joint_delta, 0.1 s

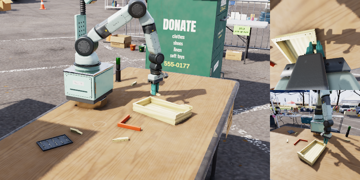R joints -15 47 14 118 -34 19 -106, 371 153 81, 0 0 -100, 30 95 0, 13. Camera 987 -1631 770, -37 87 -34, 92 39 2

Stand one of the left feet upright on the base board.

R498503497499499497501487
